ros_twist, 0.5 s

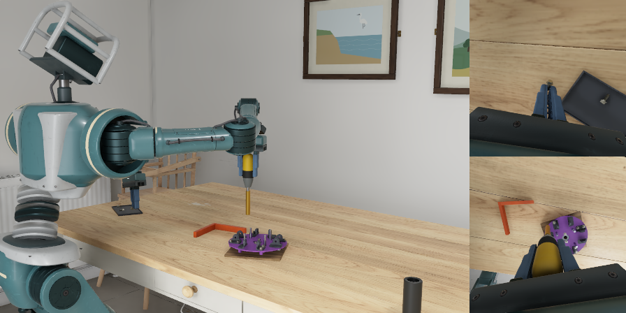R 542 -225 231, 1 1 -100, 41 -91 0, 36. L 488 306 44, -11 -21 -97, 14 96 -23, 4. Base. Camera -783 -1405 543, 72 68 -14, 68 -73 0

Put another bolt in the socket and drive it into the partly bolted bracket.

right_twist: {linear: {x: -0.073, y: 0.214, z: 0.016}, angular: {x: 0.00, y: 0.00, z: 0.00}}
right_gripper: {position: 0.000}
left_twist: {linear: {x: -0.009, y: -0.218, z: 0.010}, angular: {x: -0.58, y: 0.78, z: 0.96}}
left_gripper: {position: 0.000}
cmd_vel: {linear: {x: 0.000, y: 0.000}, angular: {z: 0.000}}
